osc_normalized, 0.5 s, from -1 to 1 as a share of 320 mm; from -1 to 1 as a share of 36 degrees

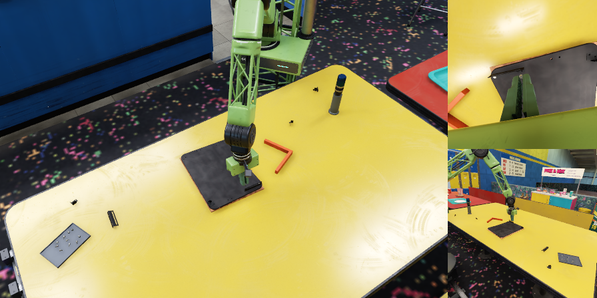R 877 176 804, 10 11 -99, 75 -66 0, 5. Base. Camera 1729 447 1971, -63 -26 -73, -35 94 -3

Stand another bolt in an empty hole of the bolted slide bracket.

[0.000, 0.000, -0.019, 0.000, 0.000, 0.000, 0.99, 0.000, 0.000, 0.000]
